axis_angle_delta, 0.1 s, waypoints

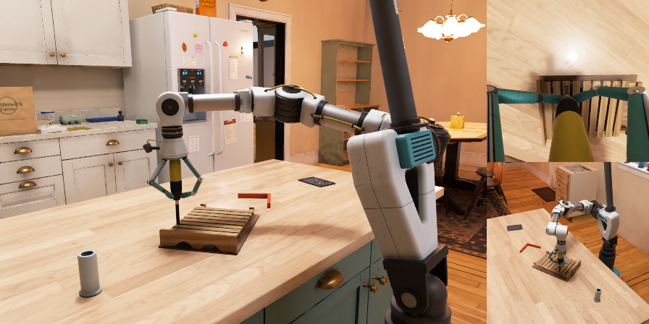R 638 196 103, 1 -4 -100, 3 -100 4, 21, tips 0 -17 165, 15 8 165, -15 8 165. Base. Camera -261 805 446, 70 -69 -20, -70 -71 -1

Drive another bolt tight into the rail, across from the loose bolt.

position: 0.0 0.0 -0.3; rotation: 0.93 -0.31 -0.19 0.8; gripper: 0.6; thumb: 0.0 2.1 -1.4; index: -2.1 -1.1 -1.5; middle: 2.6 -1.7 -2.0
base: 0.0 0.0 0.0
